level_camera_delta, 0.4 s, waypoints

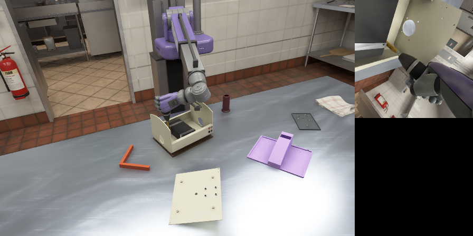R -129 543 997, -62 19 76, -71 26 -65, 0, tips 37 65 102, 19 31 75, 5 29 74, -8 26 68, -19 28 64. Base. Camera 711, -3 53 84, 100 6 0

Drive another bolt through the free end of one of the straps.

R500496498501500500500t497510494i501500477m500501498r499503485l502500499 B501500500
